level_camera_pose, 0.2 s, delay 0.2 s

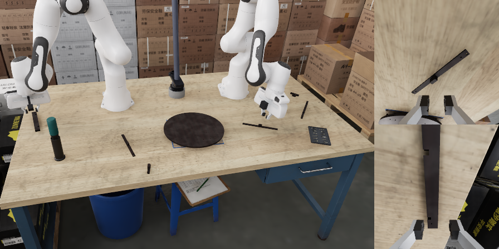R -771 907 1444, -1 100 -1, -89 -2 -45, 38. L 447 889 1443, -16 98 -8, 49 1 -87, 22. Camera 961, 2 56 83, 100 -4 0
R307727611499600499411498455038 L612722611484598492549501413022

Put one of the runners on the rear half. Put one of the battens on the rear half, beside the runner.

R304729622500600499410500456038 L610720612482598492586512450022
